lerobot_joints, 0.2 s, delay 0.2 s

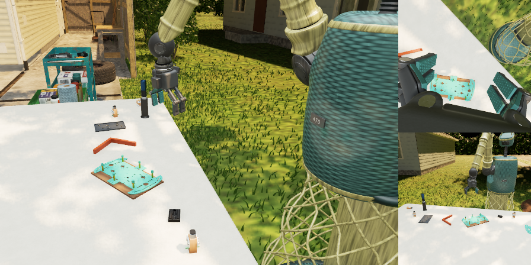R joints 153 0 -18 125 3 -33 -46, 551 -381 234, -10 -9 -99, -46 89 -3, 112. Torso joints 630. Base. Camera 750 661 599, -27 -88 -40, -96 28 3
{"j1.pos": 152.7, "j2.pos": 0.1, "j3.pos": -17.9, "j4.pos": 125.4, "j5.pos": 2.8, "j6.pos": -32.7, "j7.pos": -45.8, "grip.pos": 100, "t1.pos": 630.2, "forward.pos": 0.0, "left.pos": 0.0, "turn_left.pos": 0.0}

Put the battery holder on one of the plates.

{"j1.pos": 148.1, "j2.pos": -0.1, "j3.pos": -1.5, "j4.pos": 123.7, "j5.pos": -10.8, "j6.pos": -29.0, "j7.pos": -40.2, "grip.pos": 100, "t1.pos": 630.2, "forward.pos": 0.0, "left.pos": 0.0, "turn_left.pos": 0.0}
